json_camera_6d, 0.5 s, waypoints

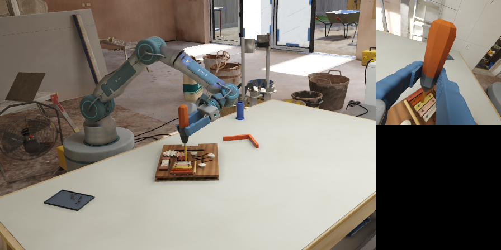R -26 13 1529, -76 53 -38, -57 -26 78, 33. Base. Camera 713, -5 -94 -34
{"arm": {"position": [-0.026, 0.013, 1.529], "rotation": [-0.315, -0.809, -0.496, -0.567, -0.258, 0.782], "gripper": 0.033}, "base": [0.000, 0.000, 0.000]}

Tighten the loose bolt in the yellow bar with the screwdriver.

{"arm": {"position": [-0.016, 0.021, 1.531], "rotation": [-0.309, -0.809, -0.501, -0.593, -0.247, 0.766], "gripper": 0.020}, "base": [0.000, 0.000, 0.000]}
